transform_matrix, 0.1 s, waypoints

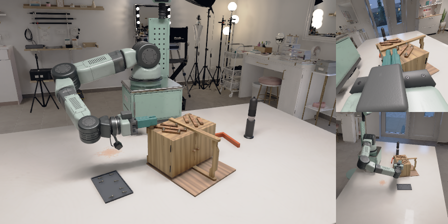R 346 -107 191, 3 100 2, 100 -3 2, 6. Camera 1160 -374 549, -87 35 -35, 37 93 2
matrix: -0.016 0.999 0.029 0.346 -0.022 -0.029 0.999 -0.107 1.000 0.015 0.023 0.191; gripper: 0.006

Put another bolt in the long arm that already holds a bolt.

matrix: -0.017 0.999 0.028 0.346 -0.009 -0.028 1.000 -0.107 1.000 0.016 0.009 0.187; gripper: 0.000
